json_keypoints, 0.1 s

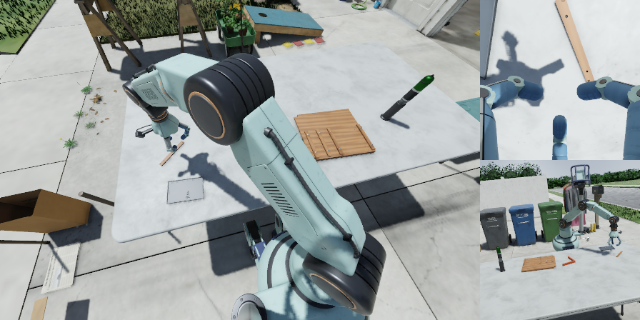R 474 359 96, -1 -1 -100, 98 -19 -1, 44, tips 0 -30 133, 26 15 132, -26 15 133. Base. Head -14 62. Camera 41 194 650, 46 -11 -88, -24 -97 0
{"arm": {"points": [475.3, 361.0, 215.6, 443.0, 365.4, 95.8, 505.4, 353.2, 95.4], "thumb": [0.0, -29.6, 132.6], "index": [26.0, 14.6, 132.4], "middle": [-26.0, 14.7, 132.6]}, "base": [0.0, 0.0, 0.000], "head": [-0.245, 1.081]}

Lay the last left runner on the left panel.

{"arm": {"points": [482.7, 407.4, 217.0, 450.6, 410.2, 97.2, 513.7, 404.2, 96.9], "thumb": [0.0, -29.7, 132.6], "index": [26.1, 14.6, 132.4], "middle": [-26.1, 14.7, 132.6]}, "base": [-0.2, 0.0, 0.000], "head": [-0.247, 1.079]}
